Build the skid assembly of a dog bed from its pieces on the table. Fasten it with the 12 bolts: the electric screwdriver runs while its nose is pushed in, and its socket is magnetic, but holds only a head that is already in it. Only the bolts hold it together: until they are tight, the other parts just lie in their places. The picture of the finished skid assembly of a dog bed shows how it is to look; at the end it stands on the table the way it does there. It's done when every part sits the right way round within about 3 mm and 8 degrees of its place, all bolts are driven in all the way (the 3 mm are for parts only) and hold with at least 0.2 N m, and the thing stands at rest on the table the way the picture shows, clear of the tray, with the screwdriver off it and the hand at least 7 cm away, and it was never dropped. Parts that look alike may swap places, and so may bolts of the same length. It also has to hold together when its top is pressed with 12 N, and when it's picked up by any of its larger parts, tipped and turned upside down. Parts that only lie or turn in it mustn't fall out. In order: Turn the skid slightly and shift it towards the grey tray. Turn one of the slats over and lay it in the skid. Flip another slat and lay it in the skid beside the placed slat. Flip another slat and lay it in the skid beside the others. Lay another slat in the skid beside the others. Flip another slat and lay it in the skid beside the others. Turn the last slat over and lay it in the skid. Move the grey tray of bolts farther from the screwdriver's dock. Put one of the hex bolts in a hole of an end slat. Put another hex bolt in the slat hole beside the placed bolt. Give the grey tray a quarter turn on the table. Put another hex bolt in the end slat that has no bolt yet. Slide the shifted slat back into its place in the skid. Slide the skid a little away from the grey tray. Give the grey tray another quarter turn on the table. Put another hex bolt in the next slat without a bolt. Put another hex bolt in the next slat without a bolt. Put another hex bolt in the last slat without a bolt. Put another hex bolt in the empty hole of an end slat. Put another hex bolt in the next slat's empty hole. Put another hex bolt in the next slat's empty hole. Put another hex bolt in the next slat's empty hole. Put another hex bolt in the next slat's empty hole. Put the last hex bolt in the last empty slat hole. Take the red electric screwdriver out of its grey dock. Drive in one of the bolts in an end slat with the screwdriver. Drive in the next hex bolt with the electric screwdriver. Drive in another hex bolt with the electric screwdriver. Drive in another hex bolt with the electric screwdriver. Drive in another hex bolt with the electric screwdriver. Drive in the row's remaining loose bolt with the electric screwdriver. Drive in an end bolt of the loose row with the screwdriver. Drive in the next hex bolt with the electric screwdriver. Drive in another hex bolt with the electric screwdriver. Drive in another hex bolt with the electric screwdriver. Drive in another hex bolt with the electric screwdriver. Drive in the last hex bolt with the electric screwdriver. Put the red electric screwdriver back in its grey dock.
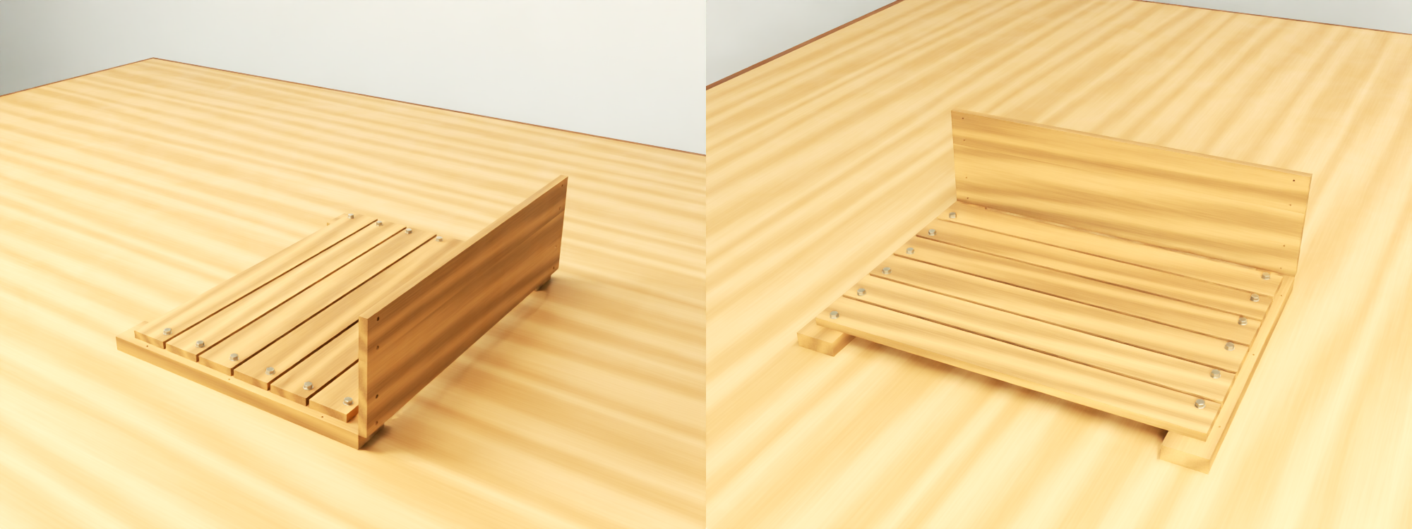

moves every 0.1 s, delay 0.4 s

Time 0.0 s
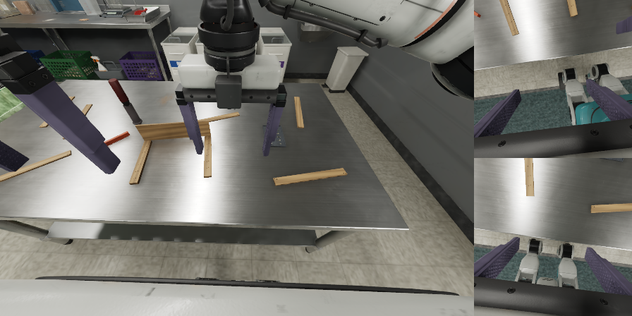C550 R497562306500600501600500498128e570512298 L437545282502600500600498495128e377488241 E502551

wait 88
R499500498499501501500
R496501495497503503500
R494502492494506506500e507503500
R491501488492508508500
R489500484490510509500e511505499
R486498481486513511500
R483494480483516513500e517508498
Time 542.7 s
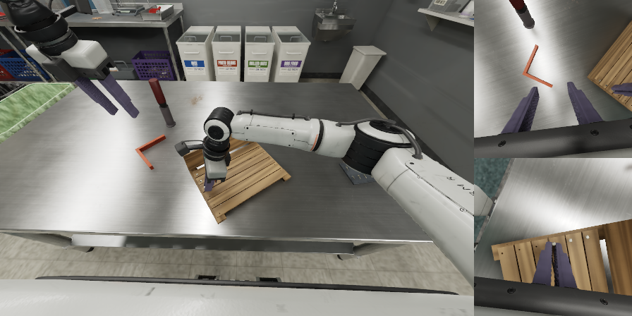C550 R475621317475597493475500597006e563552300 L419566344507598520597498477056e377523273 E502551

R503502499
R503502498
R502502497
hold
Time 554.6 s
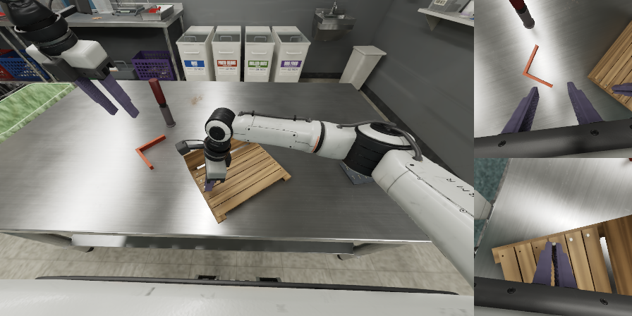C550 R475621317475597494480501598006e563553300 L419566344507598520597498477056e377523273 E502551

R500502500
R500502502
hold
hold
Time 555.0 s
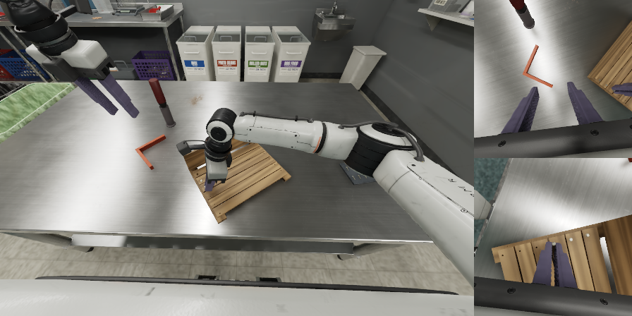C550 R476621317474596495480500598006e564553299 L420566344507598520597498477056e377523273 E502551

R501501503
R501501505
hold
R502502506
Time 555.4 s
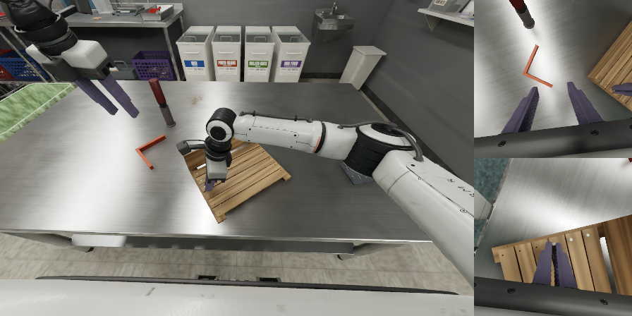C550 R476621317474596494480501598006e564553300 L420566344507598520597498477056e377523274 E502551

R502502506
R502501505
R502501503502500499500
R502501502501499499500
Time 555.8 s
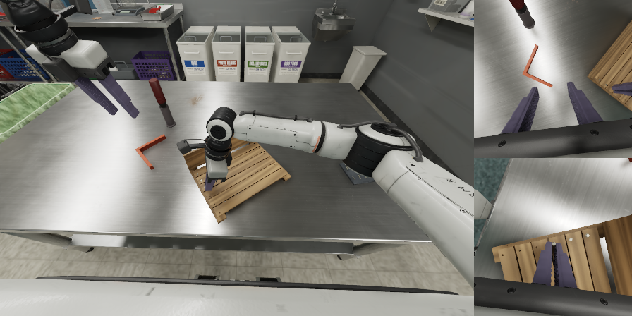C550 R476621317474596493479501598006e564553300 L420566344507598520597498477056e377523274 E502551

R501502501
hold
R501502501501500500500
hold
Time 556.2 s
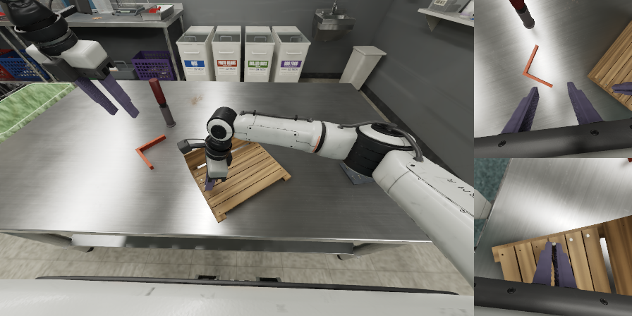C550 R476621318474596494479501598006e564553299 L420566344507598520597498477056e377523273 E502551

hold
Re469596456
hold
hold
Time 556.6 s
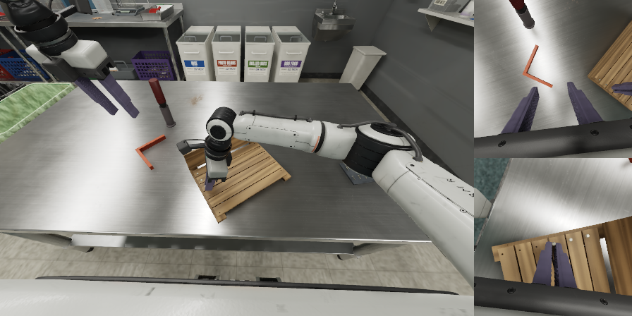C550 R476621318474596494478500598006e564553299 L420566344507598520597498477056e377523273 E502551

hold
hold
hold
hold
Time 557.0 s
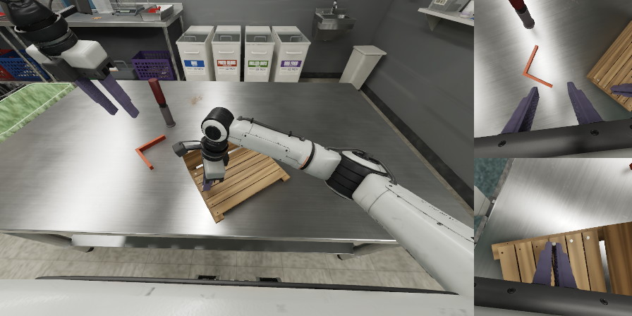C550 R475621317474596494477500597006e556576289 L420566344507598520597498477056e377523273 E502551

hold
hold
hold
hold
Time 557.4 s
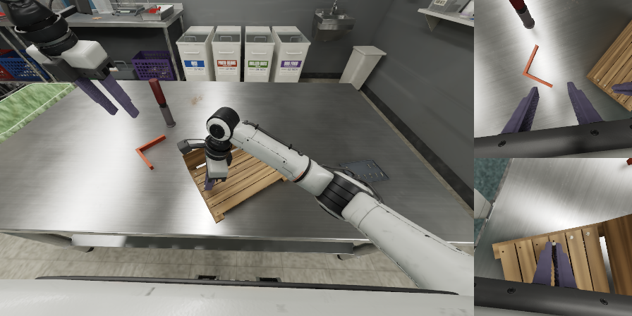C550 R475621318473596494478500598006e556577289 L420566344507598520597498477056e377523274 E502551

hold
hold
hold
hold
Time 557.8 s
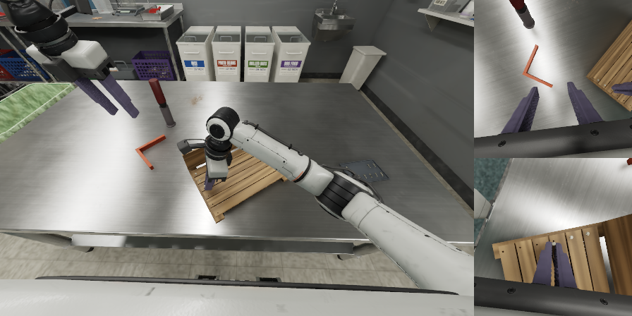C550 R475621318473596494478500598006e556577289 L419566344507598520597498477056e377523274 E502551

hold
hold
hold
hold
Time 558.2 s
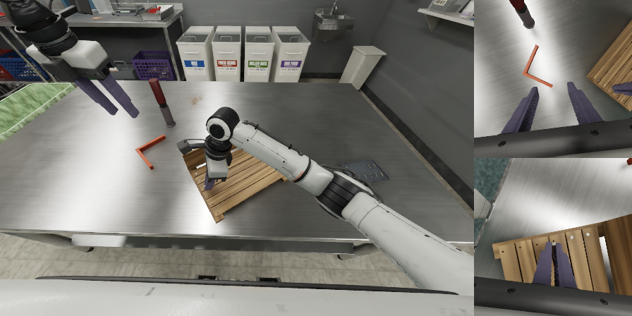C550 R475621318473596494478500598006e556577289 L419566344507598520597498477056e377523274 E502551

hold
hold
hold
hold
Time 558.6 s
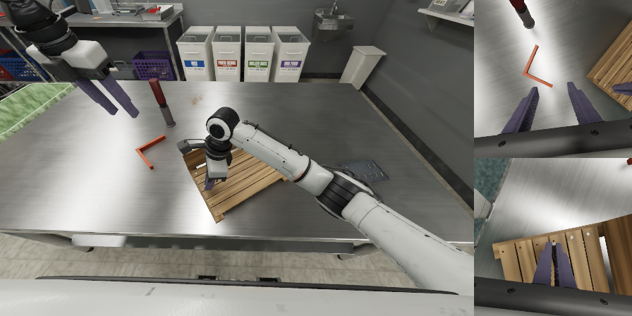C550 R475621318473596494478500598006e556577289 L420566344507598520597498477056e377523274 E502551

hold
hold
hold
hold
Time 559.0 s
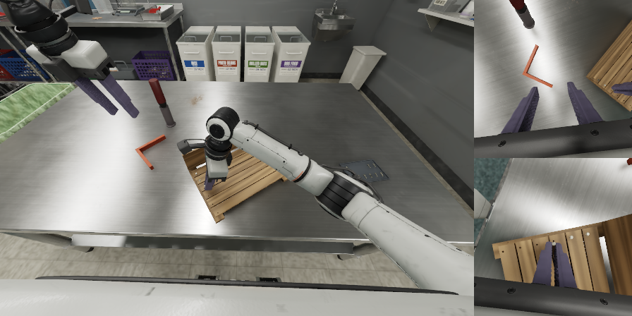C550 R475621318473596494478500598006e556577289 L420566344507598520597498477056e377523274 E502551

hold
hold
hold
hold
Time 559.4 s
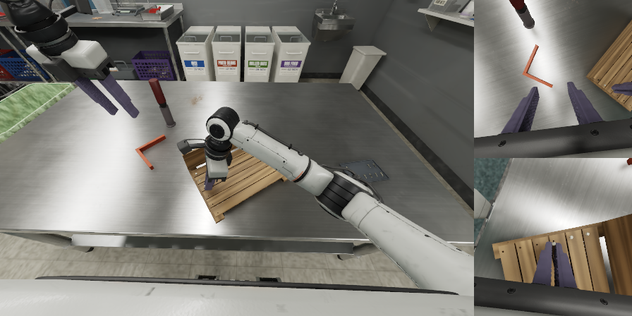C550 R475621318473596494478500598006e556577289 L420566344507598520597498477056e377523274 E502551

hold
R503502501
R503500501
R504495501500500498500
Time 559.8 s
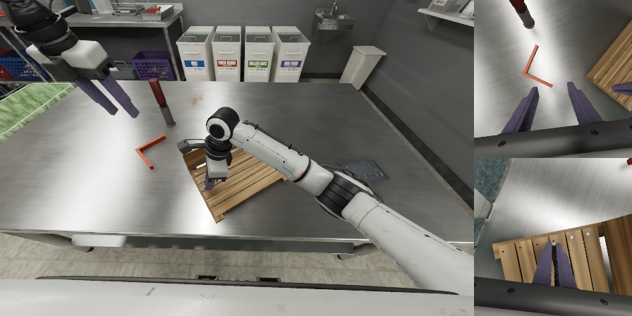C550 R475621318473596494478500598006e556577289 L420566344507598520597498477056e377523274 E502551

R508489502501501496500
R518486503501502493500
R530487505502503490500e512483511
R541490507502504487500e521472516
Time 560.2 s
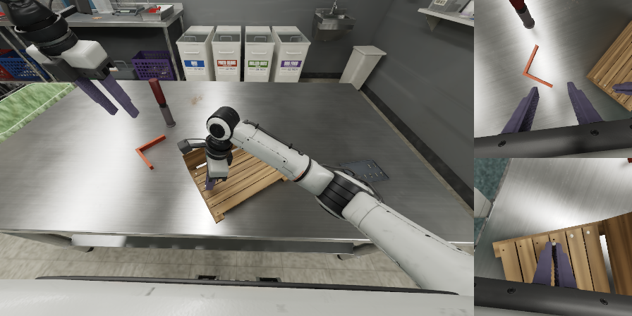C550 R477620318475597494478500598006e556576289 L419566344507598520597498477056e377523273 E502551

R549492509502505484500e525464517
R553494509502505483500e526462514
R554497508501504484500e525462511
R553498508501504485500e523462508
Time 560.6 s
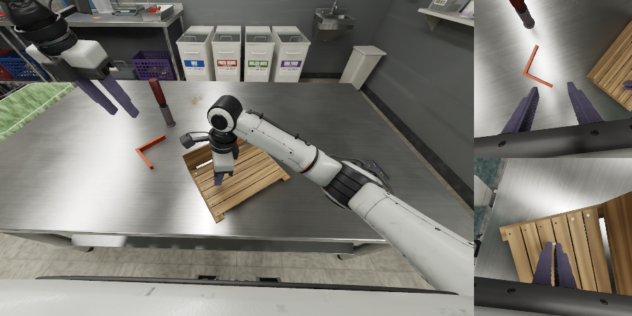C550 R489614320489599498483500598006e562568294 L420566344507598520597498477056e377523273 E502551

R553499508501505485500e520463506
R553500508501505485500e516464504
R553500509500504485500e514470501
R553499509500504485500e511474499
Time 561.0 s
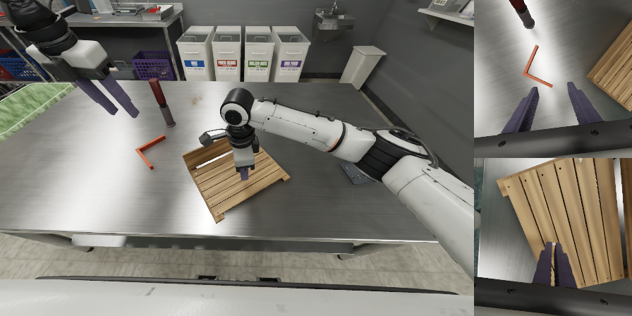C550 R513613324514599501490500599006e573552299 L420566344507598520597498477056e377523273 E502551

R553500508500504485500e510481498 Le500499500
R552500508500504486500e509482498
R552500507500504486500 Le500502500
R552499508500504485500e506487498
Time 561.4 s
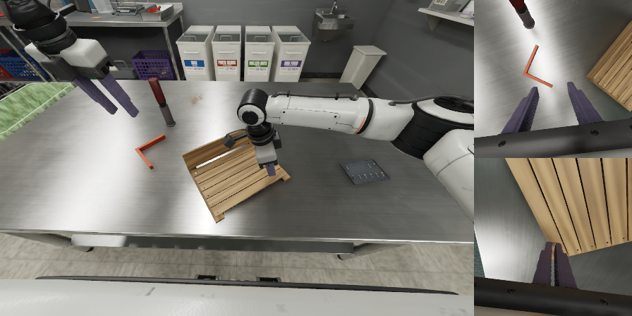C550 R537613327536593500497501600006e580539299 L420566344507598520597498477056e377523273 E502551

R553502507499504485500e502487499 Le501503501
R551501509500504486500
R552503508499504486500
R552501508499504486500
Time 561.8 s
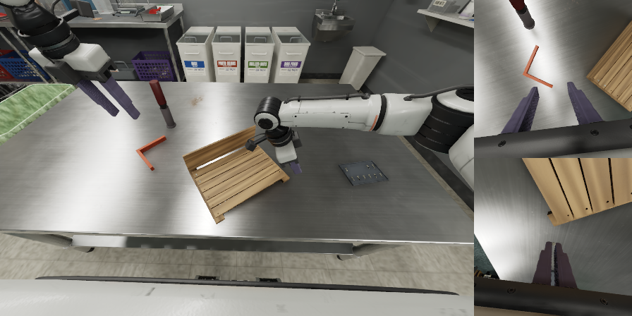C550 R561614330555583497503501600006e584534298 L419568344507598520597498477056e376524273 E502551

R552502506499504485500e502506499
R550503506499504485500
R549505507498504486500
R547508506498503486500
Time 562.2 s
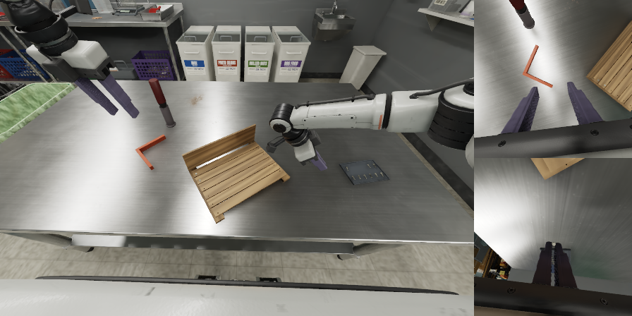C550 R584613334571569491511502599006e586533297 L420566344507598520597498477056e377523273 E502551

R542510506499503487500
R533512505499502491500
R523513504499501494500
R512512502
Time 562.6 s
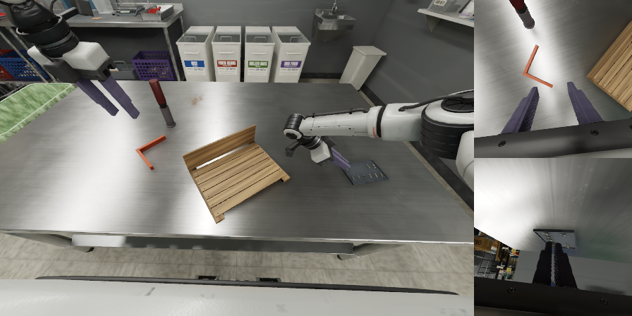C550 R606615336584552484518502598006e585539297 L420566344507598520597498477056e377523273 E502551

R504510501
R501506501
R500504500
R499502500
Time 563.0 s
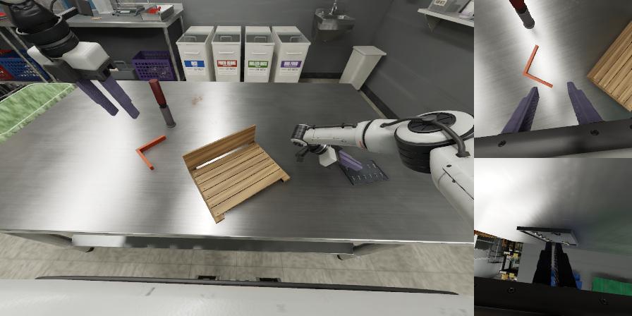C550 R617620338589542481521501598006e582547297 L419566344507598520597498477056e377523273 E502551

R499501500500500500514
R500500500500500500505
hold
hold
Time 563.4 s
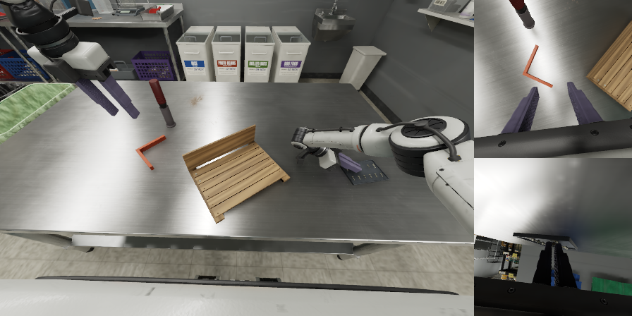C550 R617622338589543481520501598006e582548297 L419566344507598520597498477056e377523273 E502551

hold
hold
R499499500
R499497500
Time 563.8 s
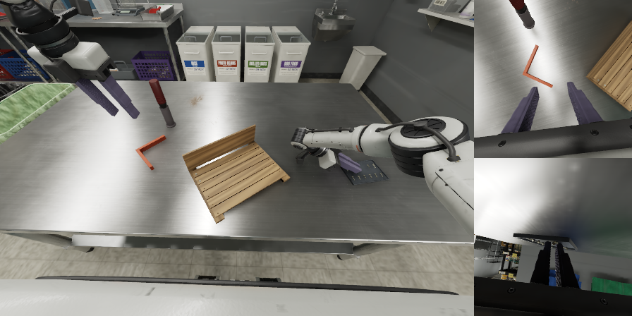C550 R617622338589543482520501598020e582548297 L419566344507598520597498477056e377523273 E502551

R497495501
R490494503
R482494504
R475495505
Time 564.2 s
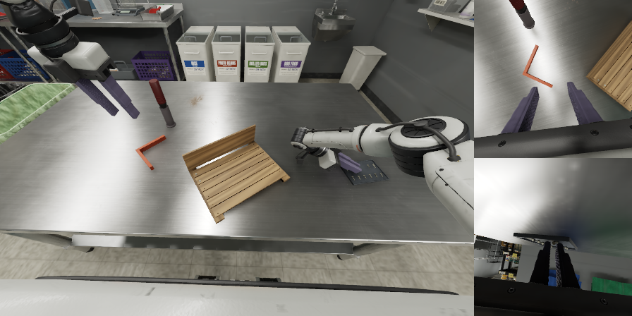C550 R617621338589543482520501598011e582548297 L420566344507598520597498477056e377523273 E502551

R473497505
R478499504
R485499503
R492500502
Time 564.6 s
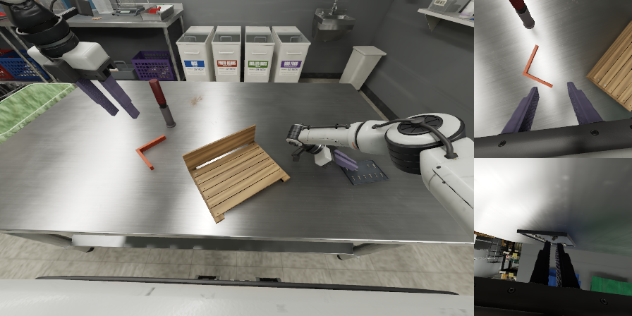C550 R610619340588543482520501598011e578548298 L420566344507598520597498477056e377523273 E502551

R498500501
hold
hold
hold
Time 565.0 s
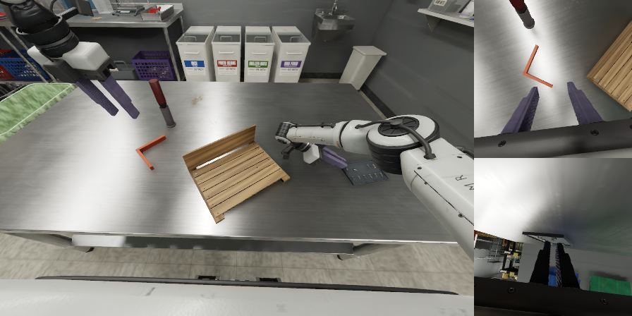C550 R602618341589543481520501598011e572549299 L420566344507598520597498477056e377523273 E502551

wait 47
R502500500
R507501499
R513501497500499500500
R521501496500498500500
R526502495500498500500e521491497
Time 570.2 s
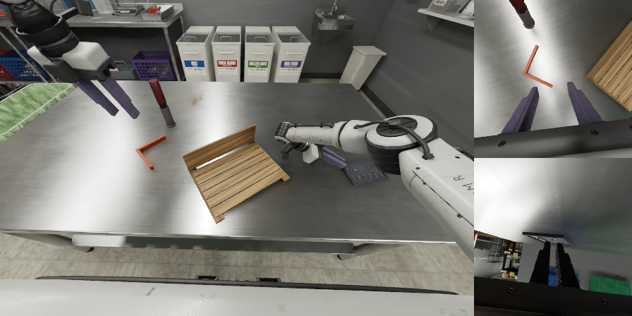C550 R603618341589543481520501598011e572549299 L420566344507598520597498477056e377523273 E502551

R525503494
R520504495500499500500
R512505498
R504507499
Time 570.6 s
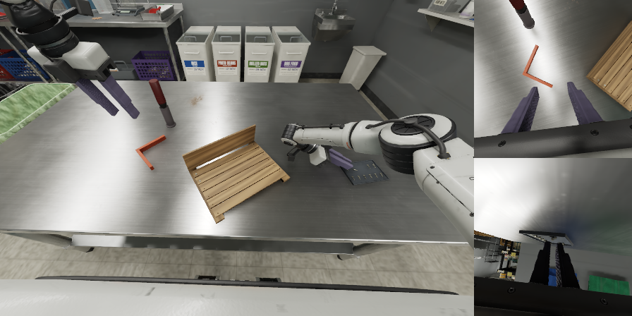C550 R611619340589542484518501598011e580546298 L419566344507598520597498477056e377523273 E502551

R501506500
R500504500
hold
hold
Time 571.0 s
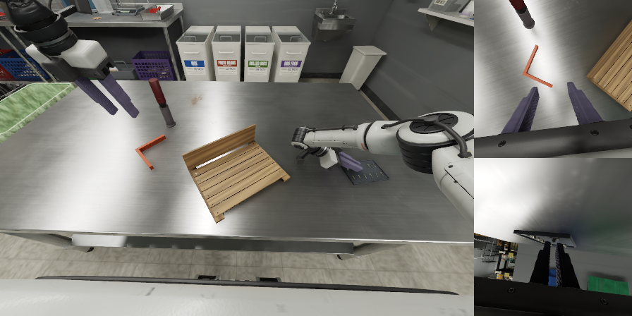C550 R617621338589542484517501599011e583546297 L420566344507598520597498477056e377523273 E502551

R499501500500500500489
hold
hold
hold
hold
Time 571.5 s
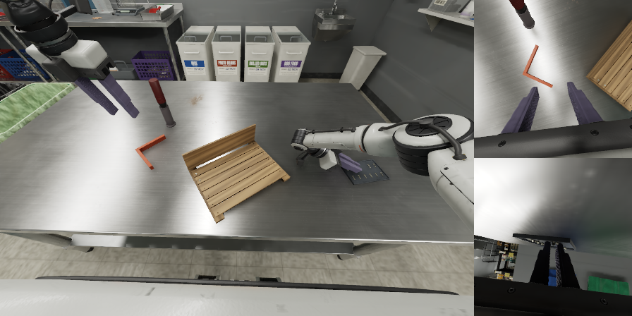C550 R617622338589542484517501599011e583547297 L420566344507598520597498477056e377523273 E502551

hold
hold
hold
hold
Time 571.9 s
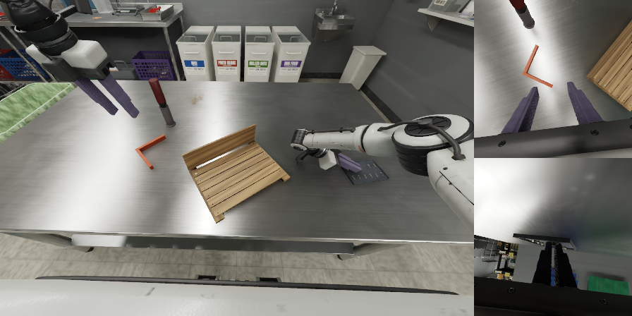C550 R617622338589542484517501599006e583547297 L420566344507598520597498477056e377523273 E502551

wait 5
R500499500500499501500
R498495500
R492488499501499503500
R483483498501499507500
R472483497501498511500
R462485496501497513500
R455488494501496514500e506478498
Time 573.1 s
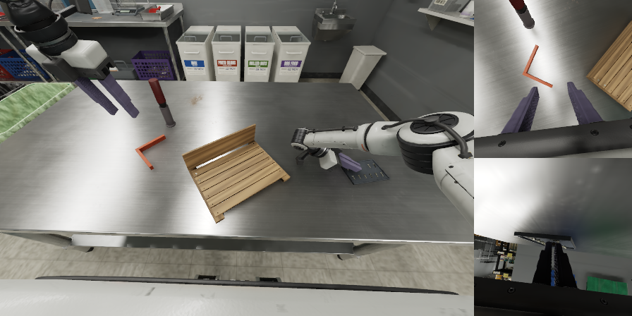C550 R615619338589544486515500599006e585544297 L419566344507598520597498477056e377523273 E502551

R451492493501496515500 Le500499500
R450494493501497516500e501487499
R451495493500497515500
R449494494500496515500
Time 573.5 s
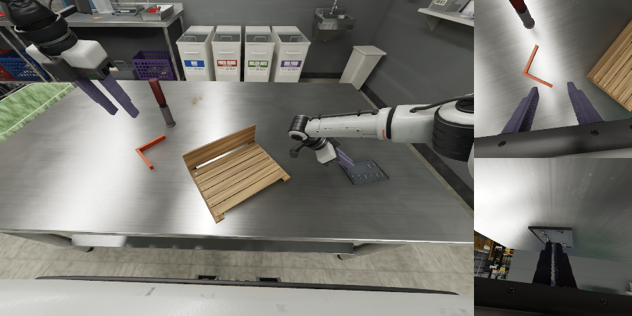C550 R599614336579561492509501600006e590535296 L420567344507598520597498477056e377524273 E502551

R449496493501496515500
R449497492500497514500
R449497492499497514500e492496503
R448498492500496514500
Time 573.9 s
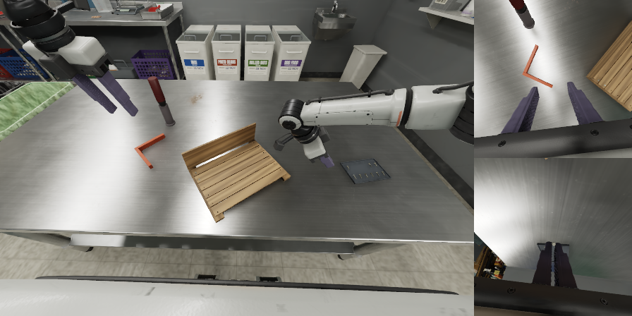C550 R577609333563578497503501600006e590528296 L420564344507598520597498477056e377522274 E502551

R448497493500496514500
R449498492499496514500
R449499492499496514500
R449499493499496514500e489502504
